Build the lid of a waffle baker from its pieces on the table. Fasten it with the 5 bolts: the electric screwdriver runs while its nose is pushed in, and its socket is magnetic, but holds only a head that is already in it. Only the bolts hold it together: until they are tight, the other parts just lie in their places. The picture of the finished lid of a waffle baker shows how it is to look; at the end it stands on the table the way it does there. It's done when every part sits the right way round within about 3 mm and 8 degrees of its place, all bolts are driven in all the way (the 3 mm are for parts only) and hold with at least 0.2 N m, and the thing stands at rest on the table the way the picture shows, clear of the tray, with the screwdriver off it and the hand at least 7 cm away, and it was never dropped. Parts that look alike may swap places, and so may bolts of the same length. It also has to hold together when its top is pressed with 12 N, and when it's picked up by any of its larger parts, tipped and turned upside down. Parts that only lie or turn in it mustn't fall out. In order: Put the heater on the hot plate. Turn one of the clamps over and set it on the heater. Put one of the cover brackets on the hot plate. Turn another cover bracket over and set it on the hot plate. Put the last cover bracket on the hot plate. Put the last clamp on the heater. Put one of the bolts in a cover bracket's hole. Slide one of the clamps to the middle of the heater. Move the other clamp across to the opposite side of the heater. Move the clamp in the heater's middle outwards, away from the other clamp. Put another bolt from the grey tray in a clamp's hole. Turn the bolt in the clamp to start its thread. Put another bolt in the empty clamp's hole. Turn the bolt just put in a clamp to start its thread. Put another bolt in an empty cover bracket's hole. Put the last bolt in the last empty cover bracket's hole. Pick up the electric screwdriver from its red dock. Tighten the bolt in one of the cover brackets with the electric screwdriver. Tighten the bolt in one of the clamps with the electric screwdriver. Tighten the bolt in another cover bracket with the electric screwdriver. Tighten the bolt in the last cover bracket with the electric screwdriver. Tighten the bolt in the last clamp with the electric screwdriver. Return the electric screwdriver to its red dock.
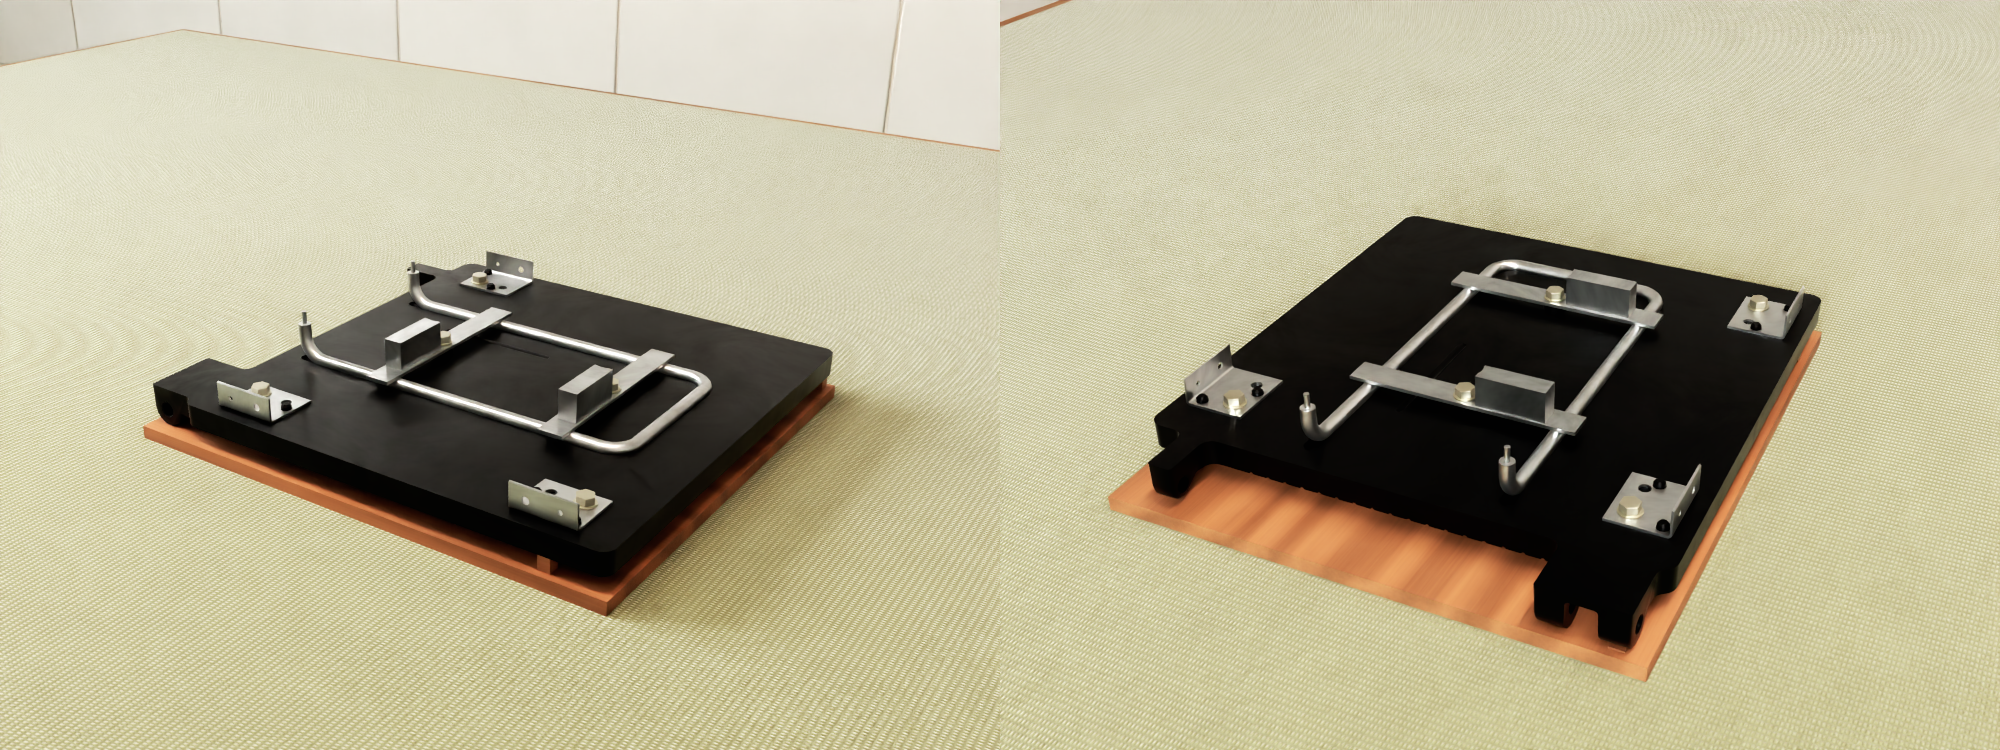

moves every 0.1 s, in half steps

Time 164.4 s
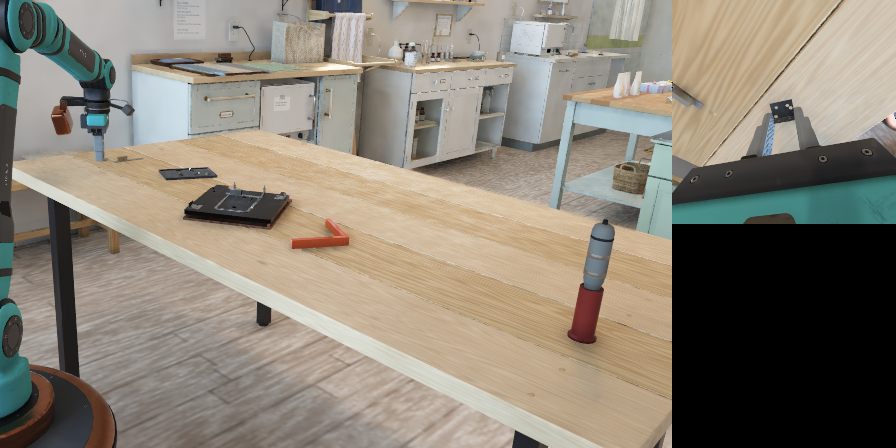C519 R349627716499600500521501402028

R604484448501514498500
R606490447501514498500
R608492448501514498500
R610492450500512500500
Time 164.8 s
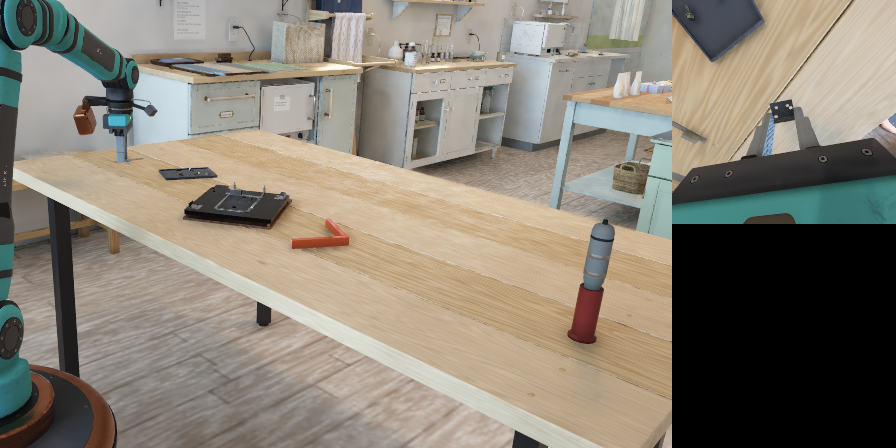C519 R367625708499600501513501401028

R608492448500514500500
R609492446500514500500
R609492446499514498500
R609494446499512498500
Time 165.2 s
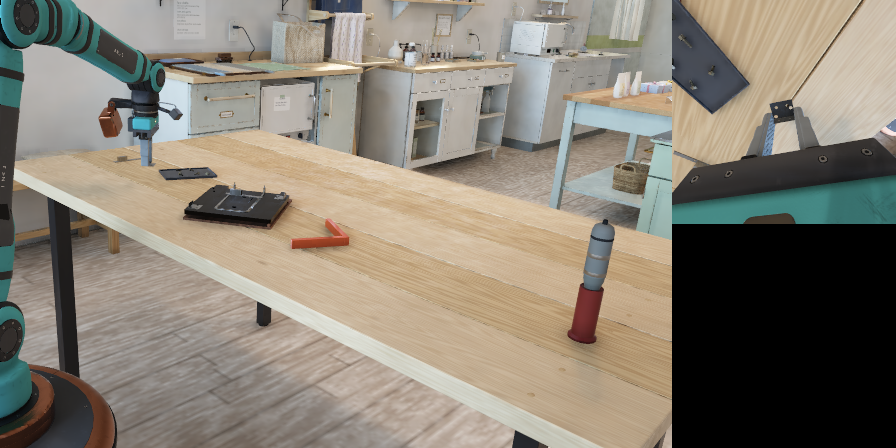C519 R386624698499600501505501400028

R607494445499512498500
R608494443501514498500
R609492446501514498500
R609492446501514498500
